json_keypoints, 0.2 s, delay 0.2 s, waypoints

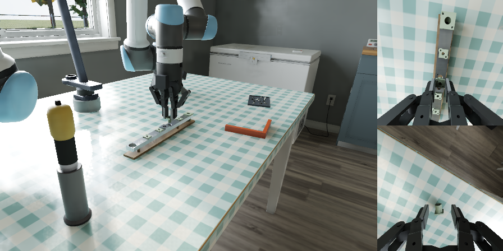R 435 -785 87, 0 0 -100, -87 -50 0, 45. L 398 8 76, 1 -1 -100, 99 15 1, 19. Camera 843 -585 342, -49 78 -39, 84 54 3
{"right": {"points": [435.2, -785.6, 207.0, 463.5, -769.2, 87.1, 407.3, -801.4, 86.9]}, "left": {"points": [396.4, 8.7, 195.5, 416.8, 10.4, 75.7, 378.6, 4.7, 75.3]}}

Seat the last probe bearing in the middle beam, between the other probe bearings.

{"right": {"points": [434.6, -784.7, 207.4, 463.5, -768.8, 87.5, 407.6, -801.5, 87.3]}, "left": {"points": [396.5, 8.8, 188.6, 412.1, 9.8, 68.8, 383.5, 5.5, 68.5]}}
